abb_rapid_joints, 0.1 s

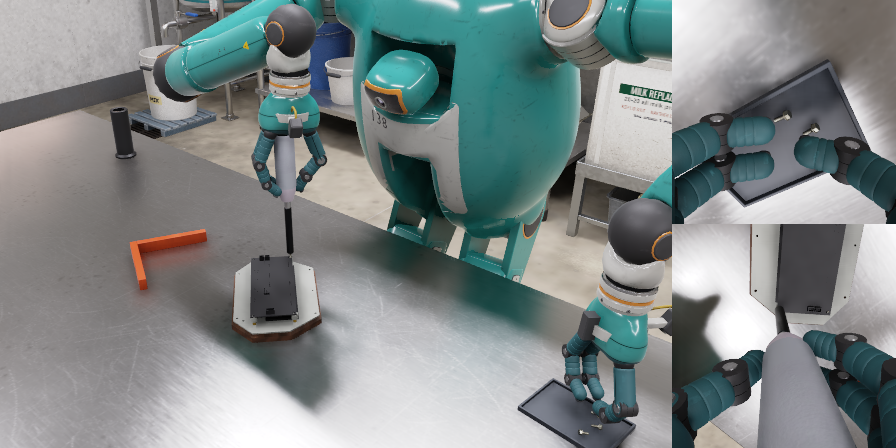R joints 73 35 -49 125 74 -116 129, 350 -66 160, 5 -3 -100, 82 -57 6, 18, tips 0 -17 143, 12 19 145, -12 17 145. L joints 50 100 -70 114 -96 48 82, 354 448 21, 9 -4 -100, 64 77 3, 10, tips 0 15 130, 12 -13 131, -12 -13 131. Torso joints 457. Base. Camera 1029 642 608, -66 -59 -47, -66 75 -1
T_ROB_R: MoveAbsJ [73.4,35.5,-48.6,124.7,74.4,-115.5,128.6], vmax, fine, tool0;
T_ROB_R: g_MoveTo 18.1;
T_ROB_R: Set_thumb [0.0,-17.3,143.1];
T_ROB_R: Set_index [11.5,19.4,145.4];
T_ROB_R: Set_middle [-11.5,16.6,145.1];
T_ROB_L: MoveAbsJ [50.1,99.5,-69.9,114.0,-96.2,47.6,82.3], vmax, fine, tool0;
T_ROB_L: g_MoveTo 10.5;
T_ROB_L: Set_thumb [0.0,14.5,129.7];
T_ROB_L: Set_index [11.5,-13.2,130.7];
T_ROB_L: Set_middle [-11.5,-12.9,130.9];
Set_torso [457.2];
Set_base [0.0,0.0,0.0];

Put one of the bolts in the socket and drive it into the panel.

T_ROB_R: MoveAbsJ [73.4,35.6,-48.5,124.6,74.5,-115.5,128.5], vmax, fine, tool0;
T_ROB_R: g_MoveTo 3.5;
T_ROB_R: Set_thumb [0.0,8.6,129.2];
T_ROB_R: Set_index [11.5,-6.2,134.4];
T_ROB_R: Set_middle [-11.5,-3.3,136.4];
T_ROB_L: g_MoveTo 10.3;
T_ROB_L: Set_thumb [0.0,14.7,129.7];
T_ROB_L: Set_index [11.5,-13.3,130.7];
T_ROB_L: Set_middle [-11.5,-13.0,130.9];
